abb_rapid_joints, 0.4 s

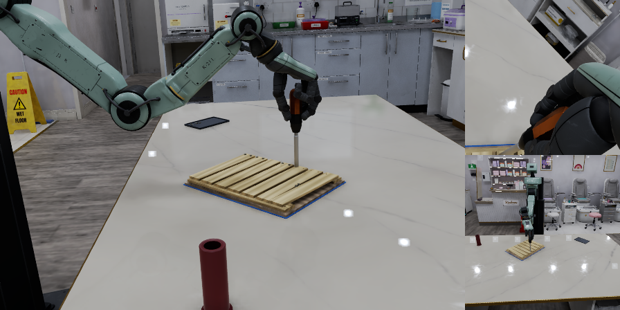R joints -7 41 89 13 -94 -17, 758 149 167, 2 0 -100, 87 49 2, 19, tips 22 37 148, 31 74 149, 7 75 149, -14 52 67. Torso joints 533. Base. Camera 870 -999 445, -23 92 -32, 97 22 -5
MoveAbsJ [-7.3,40.8,89.1,12.6,-93.8,-17.1], vmax, fine, tool0;
g_MoveTo 18.8;
Set_thumb [22.1,36.6,148.4];
Set_index [31.3,73.9,149.4];
Set_middle [7.0,75.0,149.3];
Set_ring [-14.2,52.2,67.5];
Set_torso [533.2];
Set_base [0.0,0.0,0.0];

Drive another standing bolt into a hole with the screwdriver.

MoveAbsJ [-7.3,40.5,88.7,12.6,-93.4,-17.2], vmax, fine, tool0;
g_MoveTo 3.9;
Set_thumb [24.0,74.6,132.4];
Set_index [27.2,51.9,140.5];
Set_middle [7.4,55.5,139.7];
